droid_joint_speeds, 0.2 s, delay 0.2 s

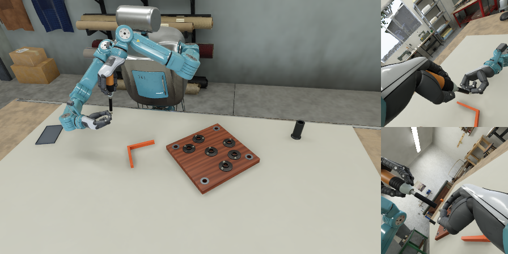R joints 69 23 -45 65 142 -62 9, 596 -24 958, -56 81 16, 82 57 0, 0, tips 19 40 105, 19 55 108, 6 44 64. L joints 115 12 -61 87 61 -95 54, 599 -1 1079, 8 -8 -99, -97 24 -10, 21, tips 15 -23 124, 24 -61 125, 6 -57 125. Torso joints 159. Base. Camera 1351 481 1550, -76 -16 -63, -18 98 -3

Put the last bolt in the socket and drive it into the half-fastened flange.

[0.00, 0.00, 0.00, 0.00, 0.00, 0.00, 0.00, 0.99, 0.000, 0.000, 0.000, 0.000, 0.000, 0.000, 0.000, 0.000, 0.000, 0.02, -0.01, 0.01, -0.06, 0.00, 0.01, -0.04, 0.93, 0.000, 0.000, 0.000, 0.000, 0.000, 0.000, 0.000, 0.000, 0.000, 0.000, 0.000, 0.000, 0.00]
